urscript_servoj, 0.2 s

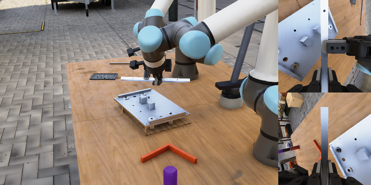R joints 30 4 131 174 66 -117, 401 42 965, 30 64 -71, -30 -64 -71, 11. L joints 6 -7 124 99 48 -26, 366 92 966, -30 -64 -71, -30 -65 70, 11. Camera 708 1235 1393, -21 -90 -38, -97 24 -4
servoj([0.5164, 0.0697, 2.2790, 3.0297, 1.1480, -2.0374]) # right
rq_move(223) # right
servoj([0.1046, -0.1183, 2.1588, 1.7257, 0.8429, -0.4476]) # left
rq_move(223) # left

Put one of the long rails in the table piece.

servoj([0.5159, 0.0699, 2.2788, 3.0308, 1.1465, -2.0354]) # right
rq_move(255) # right
servoj([0.1045, -0.1182, 2.1592, 1.7254, 0.8421, -0.4487]) # left
rq_move(254) # left
